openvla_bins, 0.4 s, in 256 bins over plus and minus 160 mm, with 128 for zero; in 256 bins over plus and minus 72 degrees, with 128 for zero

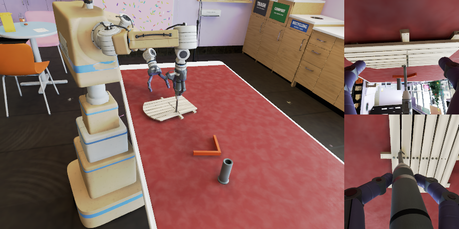R 35 -127 1277, -6 78 62, -51 -56 66, 26, tips 0 -19 145, 0 24 147. L -81 -172 1478, 29 95 -12, 88 -22 41, 109, tips 0 63 146, 0 -62 147. Base. Camera 758, 6 -83 -56

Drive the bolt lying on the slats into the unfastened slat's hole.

124 129 125 128 128 128 21 128 128 128 128 128 128 128 128 128 128 128 128 220 128 128 128 128 128 128 128 128 128
